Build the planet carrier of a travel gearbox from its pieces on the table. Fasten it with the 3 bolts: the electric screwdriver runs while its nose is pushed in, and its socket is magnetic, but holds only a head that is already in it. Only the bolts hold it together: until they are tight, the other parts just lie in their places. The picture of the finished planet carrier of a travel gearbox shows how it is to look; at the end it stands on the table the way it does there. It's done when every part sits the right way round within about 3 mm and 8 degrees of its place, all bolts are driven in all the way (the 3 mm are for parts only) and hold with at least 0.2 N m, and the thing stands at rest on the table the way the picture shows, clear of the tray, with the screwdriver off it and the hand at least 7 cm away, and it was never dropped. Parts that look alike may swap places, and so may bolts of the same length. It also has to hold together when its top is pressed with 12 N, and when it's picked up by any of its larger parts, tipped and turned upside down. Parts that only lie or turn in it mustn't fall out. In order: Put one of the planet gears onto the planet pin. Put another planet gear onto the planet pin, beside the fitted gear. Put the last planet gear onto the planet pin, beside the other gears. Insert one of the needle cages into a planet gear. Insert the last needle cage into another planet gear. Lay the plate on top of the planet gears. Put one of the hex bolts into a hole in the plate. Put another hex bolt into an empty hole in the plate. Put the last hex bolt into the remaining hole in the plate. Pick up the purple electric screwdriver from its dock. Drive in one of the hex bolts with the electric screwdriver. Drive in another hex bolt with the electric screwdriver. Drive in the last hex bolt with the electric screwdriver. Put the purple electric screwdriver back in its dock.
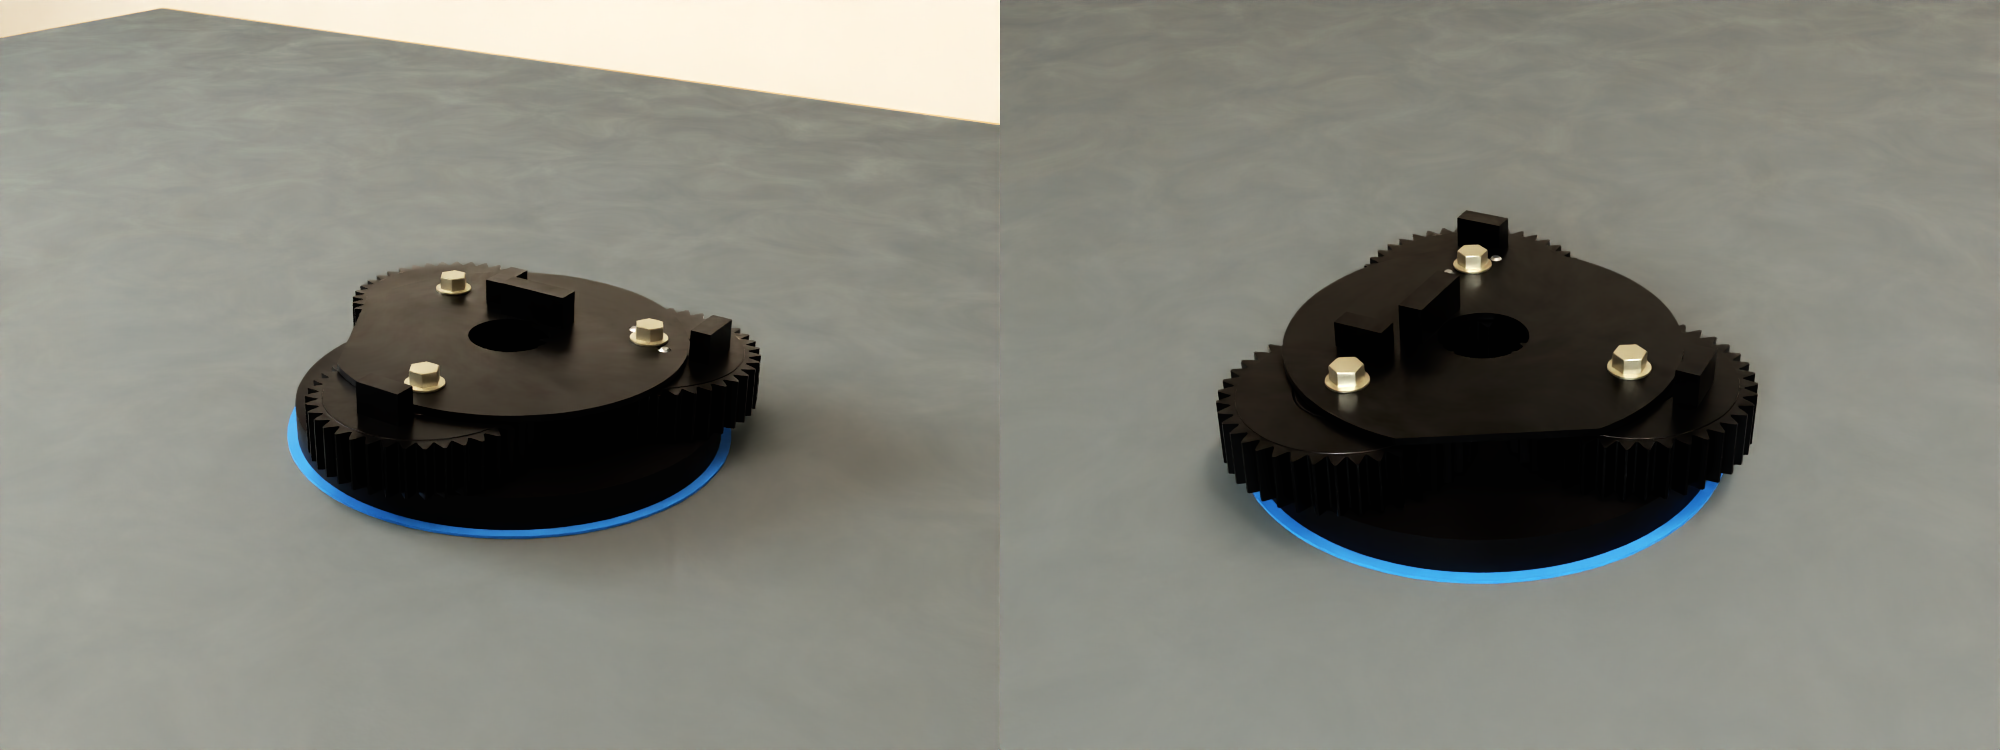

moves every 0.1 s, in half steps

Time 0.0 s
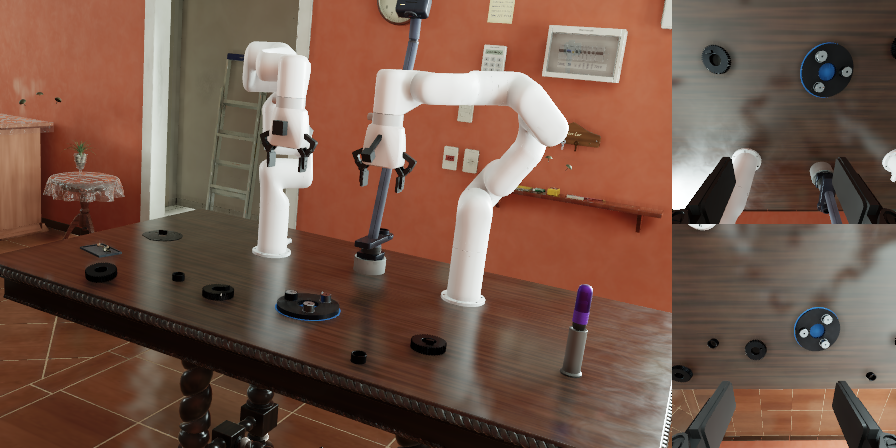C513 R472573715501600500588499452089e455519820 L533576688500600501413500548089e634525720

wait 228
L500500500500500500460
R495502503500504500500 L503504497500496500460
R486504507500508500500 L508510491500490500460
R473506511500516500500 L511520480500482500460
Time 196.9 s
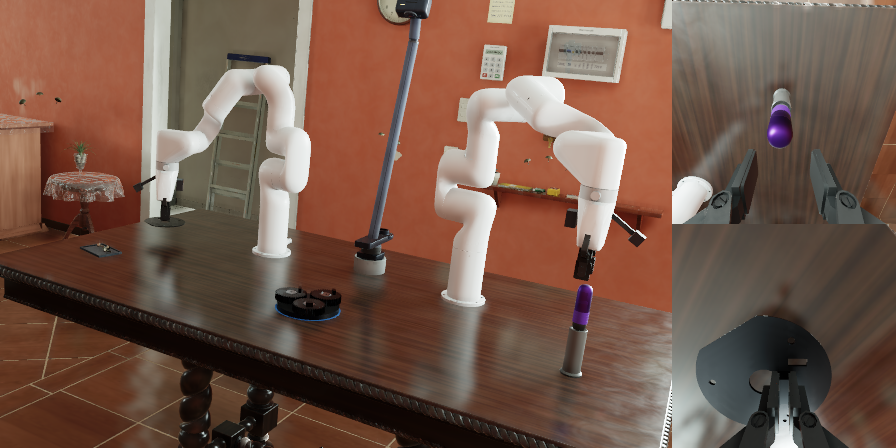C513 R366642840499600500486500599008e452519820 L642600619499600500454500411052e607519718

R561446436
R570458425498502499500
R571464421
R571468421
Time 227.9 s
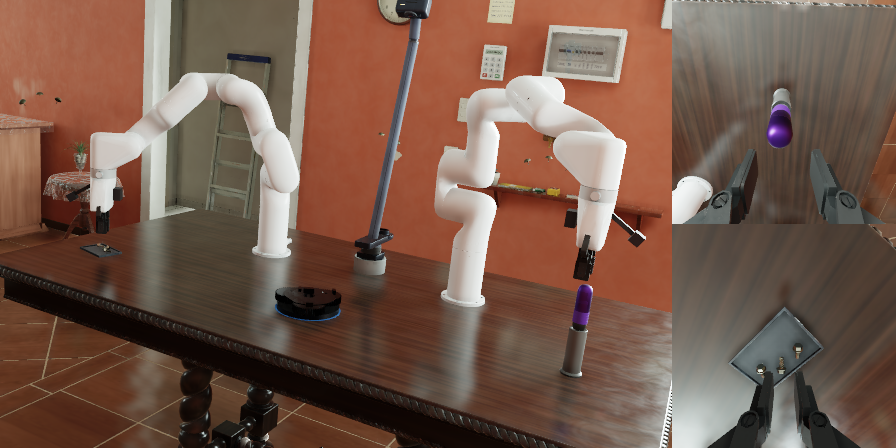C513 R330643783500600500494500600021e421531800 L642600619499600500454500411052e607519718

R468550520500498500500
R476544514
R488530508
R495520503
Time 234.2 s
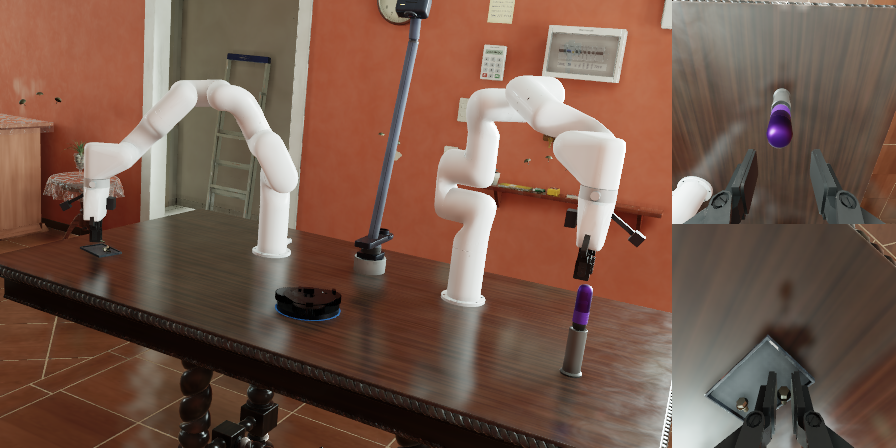C513 R325649787499600499493501600014e415535800 L642600619499600500454500411052e607519718

R512434492
R524434484501498498500
R544446466502496501500
R559462450502494501500
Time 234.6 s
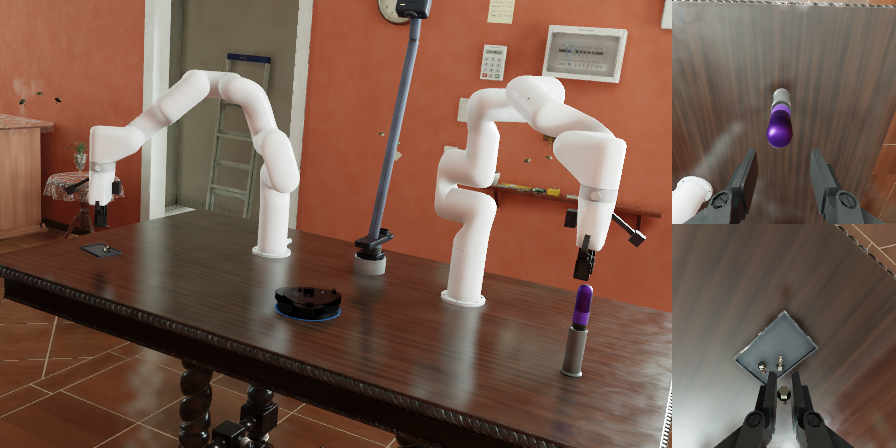C513 R329637783498600499492501600014e424529801 L642600619499600500454500411052e607519718

R575480437502492501500
R583492434500492500500
R582494433499492504500
R586496431499492502500
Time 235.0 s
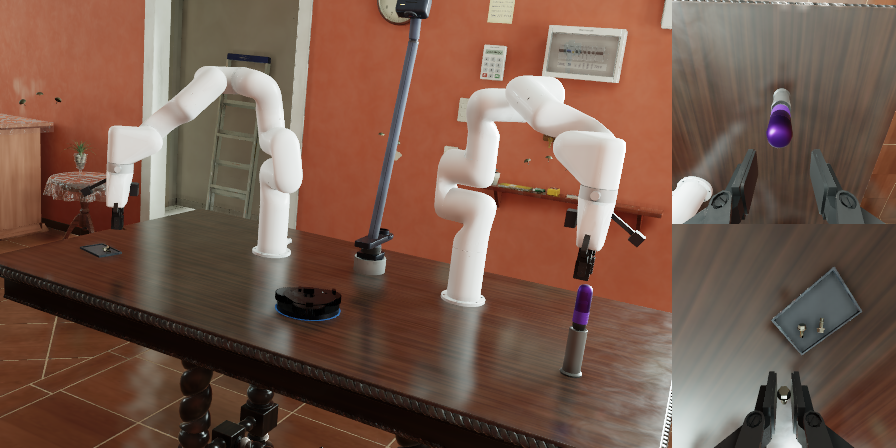C513 R348634767496600499486500599014e436523802 L642600619499600500454500411052e607519718

R584496429500492503500
R586496431500492503500
R584500429500492503500
R580500434497494503500
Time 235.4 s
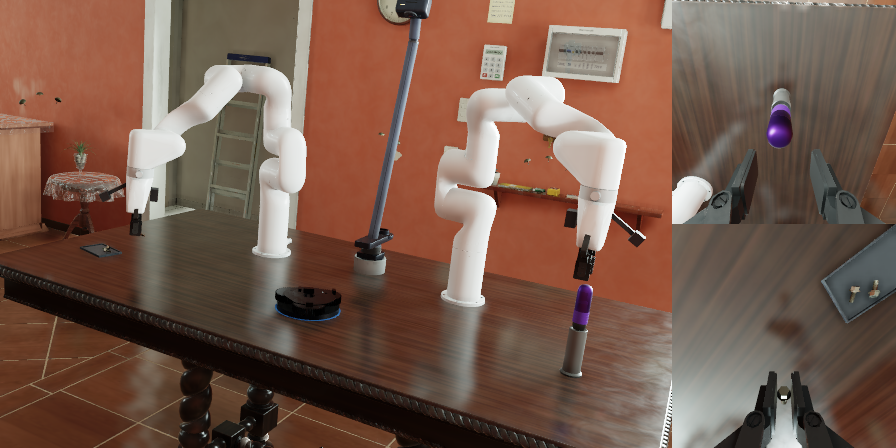C513 R366634752494600499480500598014e445520803 L642600619499600500454500411052e607519718

R586498431496492505500
R583494437499492507500
R587494439498492509500
R591498440498492509500
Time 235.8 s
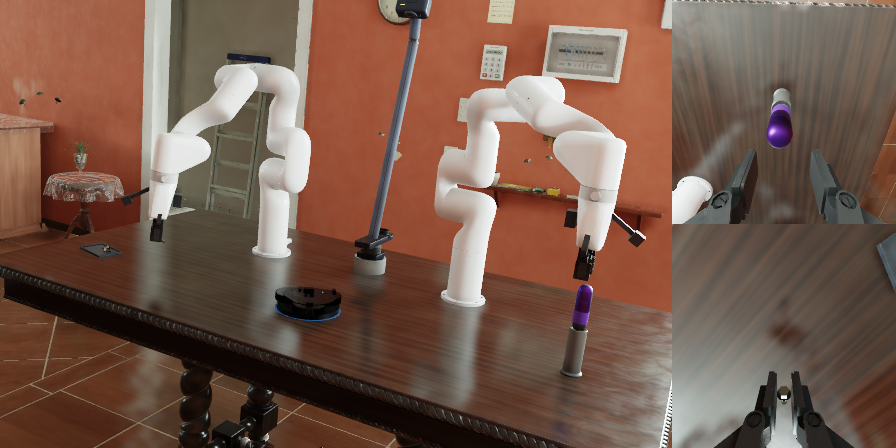C513 R384633738489599497475500597014e453519805 L642600619499600500454500411052e607519718

R591500443497492510500
R590498447495492512500
R590496450494492513500
R592498451496492515500
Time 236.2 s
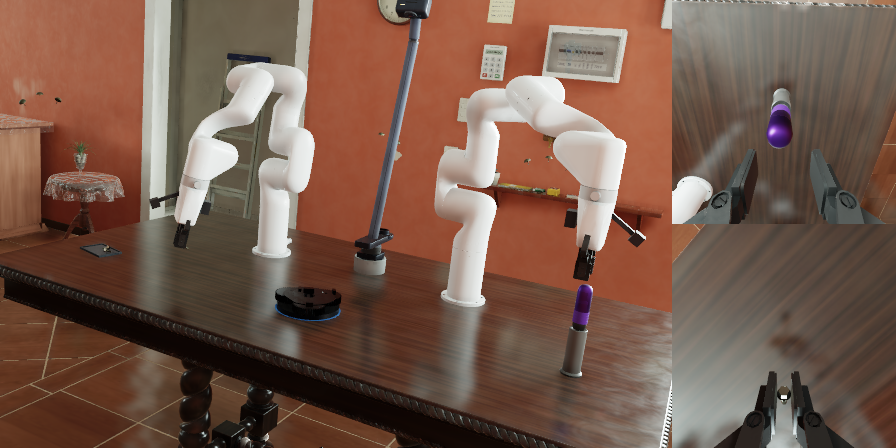C513 R402632728481598494470500595014e459518808 L642600619499600500454500411052e607519718

R594498453494492516500
R596496452493492518500
R601498453492492519500
R598496457492492519500
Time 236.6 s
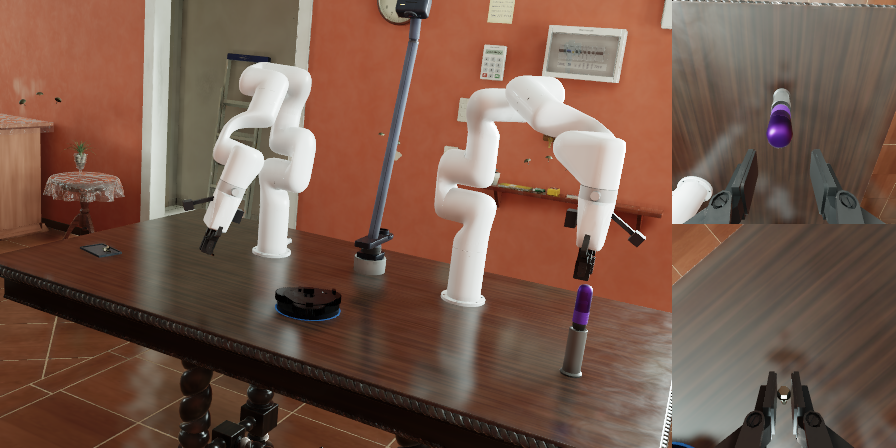C513 R425632717467594487464500593014e464518809 L642600619499600500454500411052e607519718

R601496459491492521500
R601498462489492522500
R604500462491492524500
R601498462491492524500
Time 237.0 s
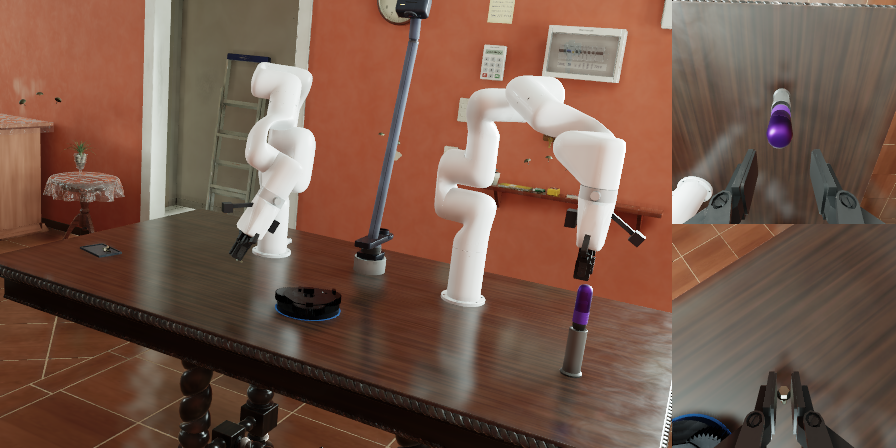C513 R446631708453586479458500591014e465519806 L642600619499600500454500411052e607519718

R603494463488492524500
R606492466488492524500
R603492466488494524500
R599494468488494524500e470524411
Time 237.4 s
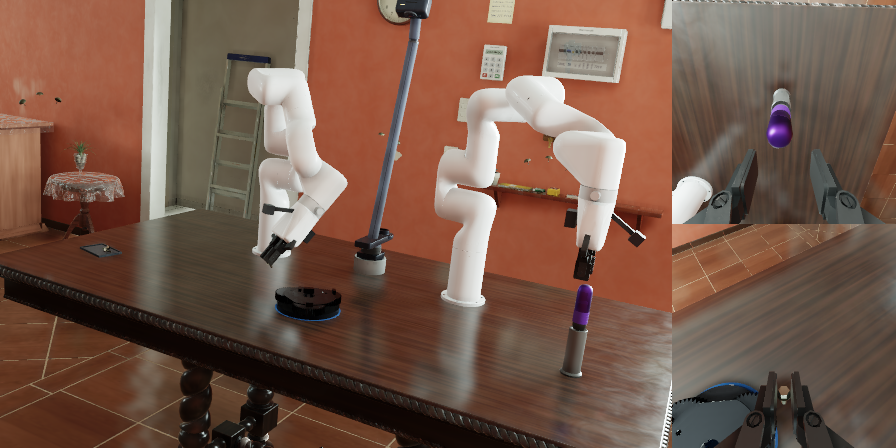C513 R468630701441575469453500588014e462520795 L642600619499600500454500411052e607519718

R587500470487494523500
R576510474487494523500
R552526484487496525500
R530540491487498525500
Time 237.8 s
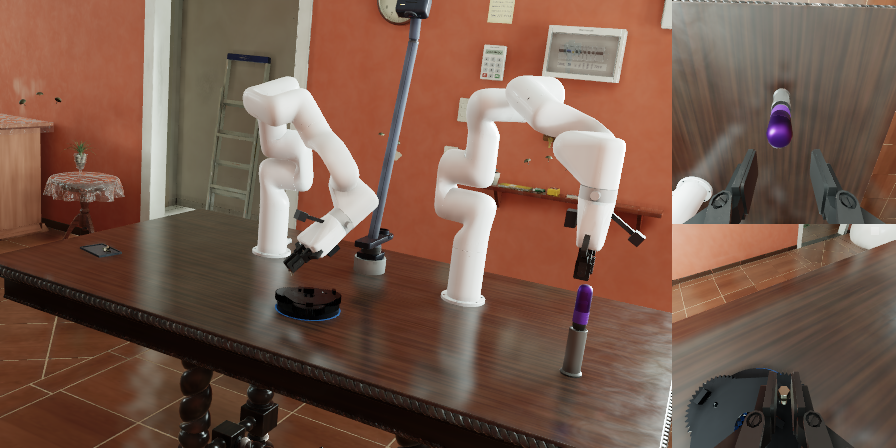C513 R482633696431561460450500587014e460528775 L642600619499600500454500411052e607519718

R515542497488498521500
R500536500490498515500
R496524502494500511500
R493516502
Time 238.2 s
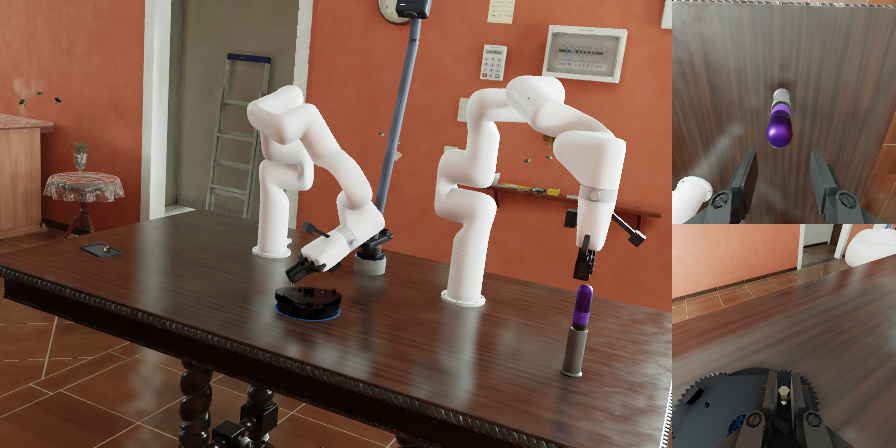C513 R483640695425551457450500587014e464535766 L642600619499600500454500411052e607519718

R499506502500500503500
hold
hold
hold
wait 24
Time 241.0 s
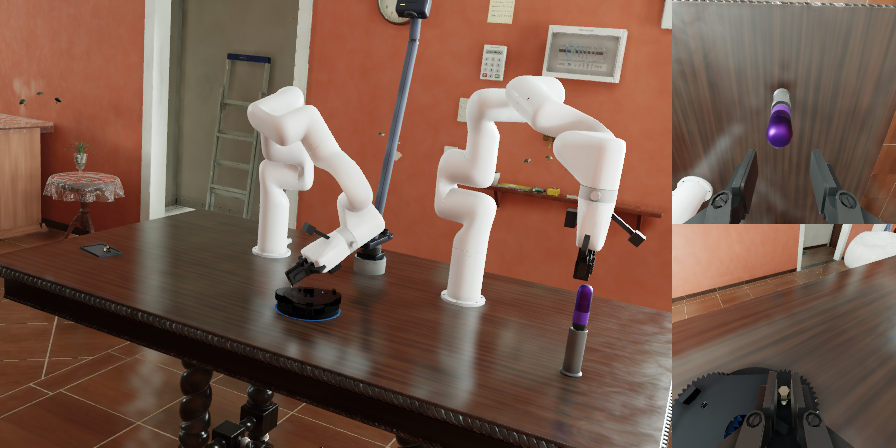C513 R483640696425550457450499586014e464536765 L642600619499600500454500411052e607519718

R500504500498502499500
R498510499
R498512499
R498508499498502499500
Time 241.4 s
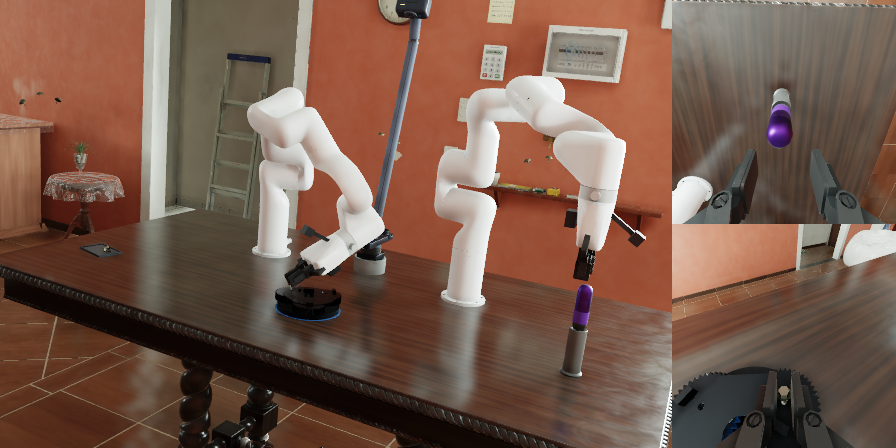C513 R482642695425550457451500587014e464537764 L642600619499600500454500411052e607519718

R500506500
hold
R500504500
R500504500
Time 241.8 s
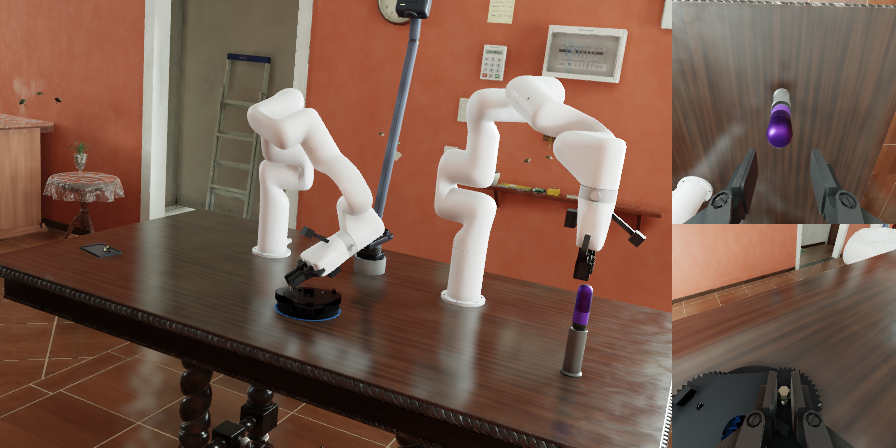C513 R482643695425551457451501587014e465537763 L642600619499600500454500411052e607519718

R497504500
R496504499
R496504499500500503500
R496504499
R498502499496500507500
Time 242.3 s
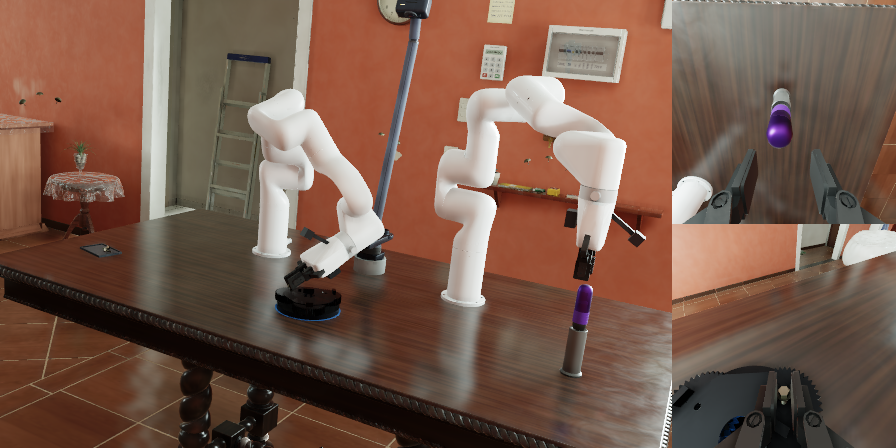C513 R482643695424550457451501587014e465538763 L642600619499600500454500411052e607519718

R500502500491500514500
R502502501490500515500
R503500503491500514500
R503500503494500511500
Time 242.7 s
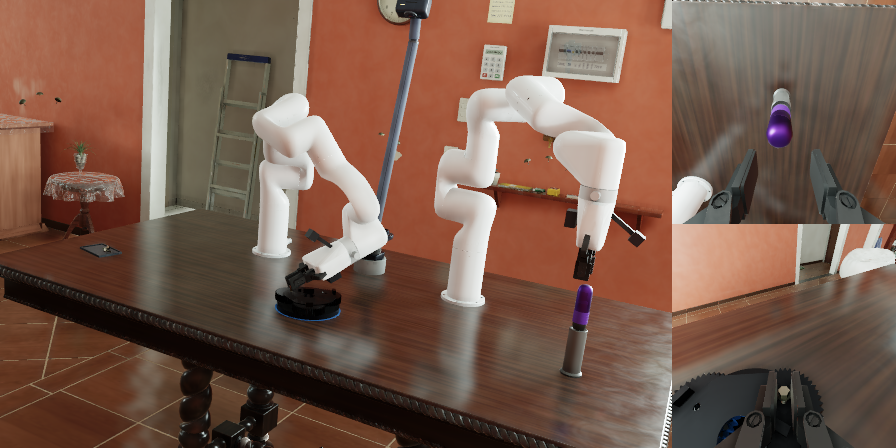C513 R483644696421541455451501587014e469541760 L642600619499600500454500411052e607519718

R502502501
hold
hold
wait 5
R500504500
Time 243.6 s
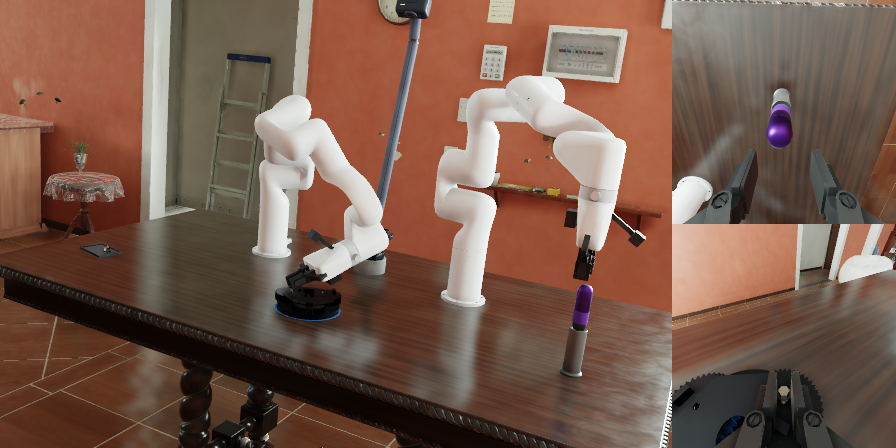C513 R483644696419538454451501587014e470542759 L642600619499600500454500411052e607519718

R501506498
R503506500
R500504500500500500514
R500502500500500500506
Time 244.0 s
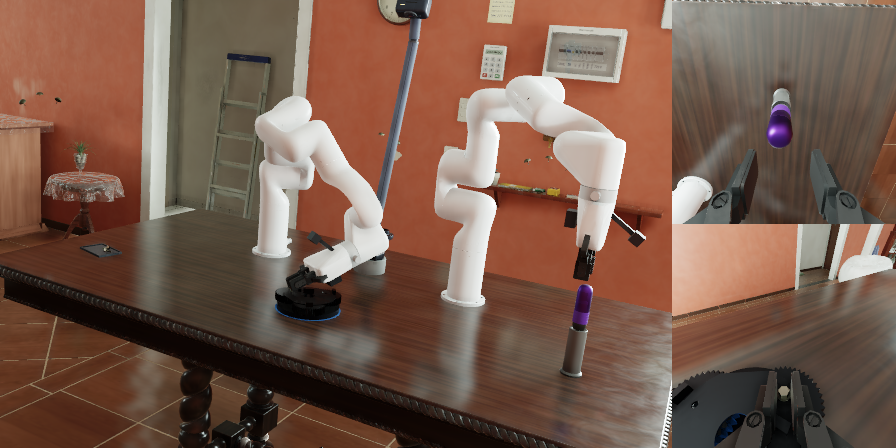C513 R483645696419538454451501587014e471543758 L642600619499600500454500411052e607519718

hold
hold
hold
hold
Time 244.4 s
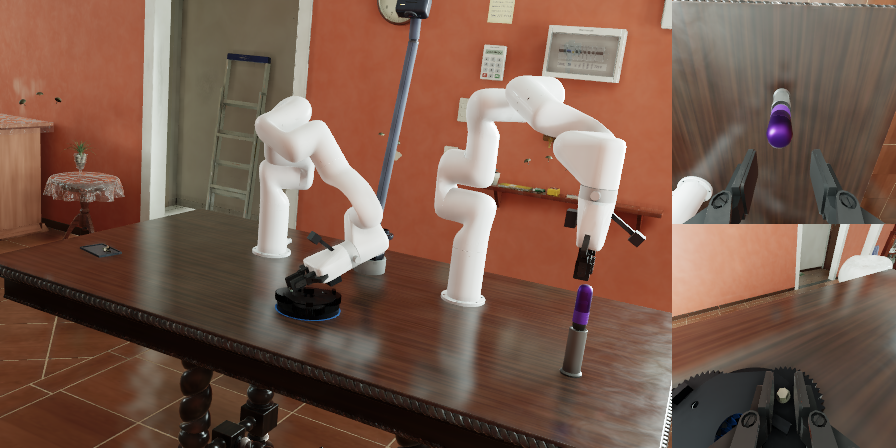C513 R483645696419538454451501587020e471543758 L642600619499600500454500411052e607519718

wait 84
R500494500501500496500
R499486502505500491500
R499468502510500485500
R499456502513500477500
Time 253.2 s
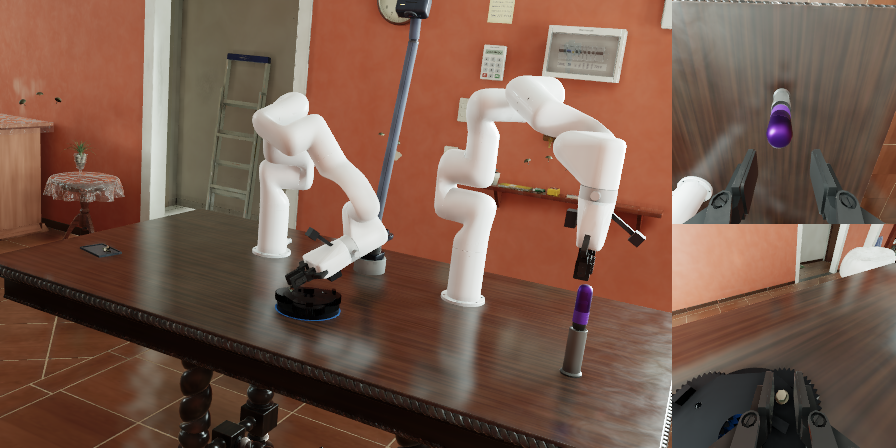C513 R483642696422544456451500587020e468539762 L642600619499600500454500411052e607519718

R490448502516500472500e452442567
R477452512518502468500
R455464523518504468500
R439474530518504468500
